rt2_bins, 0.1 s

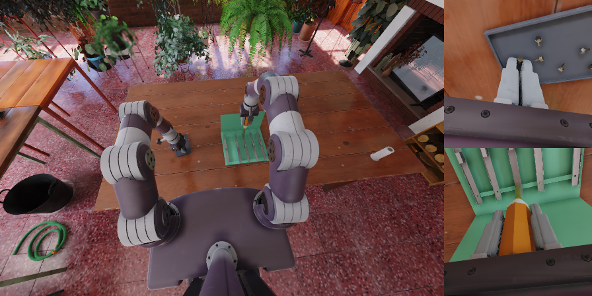R 543 -213 909, 1 0 -100, 1 100 0, 35. L 474 172 778, -4 -20 -98, 98 -20 0, 7. Base. Camera 8 -8 1576, 49 -6 -87, -12 -99 0

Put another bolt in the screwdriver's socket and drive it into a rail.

0 128 128 128 128 128 128 187 128 128 128 128 128 128 231 128 128 128
